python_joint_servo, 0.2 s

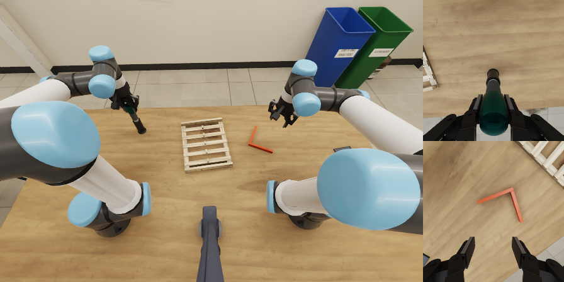R joints -9 -13 127 114 90 37, 437 -340 180, 0 0 -100, 71 70 0, 63. L joints -11 0 114 114 91 -16, 531 378 188, -1 1 -100, 9 100 1, 37. Camera -91 -2 850, 53 -2 -85, -3 -100 0
right.servo_j([-0.149, -0.232, 2.214, 1.983, 1.569, 0.642])
right.gripper.move(0.063)
left.servo_j([-0.191, -0.006, 1.997, 1.986, 1.585, -0.283])
left.gripper.move(0.037)

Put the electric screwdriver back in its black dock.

left.servo_j([-0.190, -0.006, 1.995, 1.983, 1.586, -0.283])
left.gripper.move(0.027)
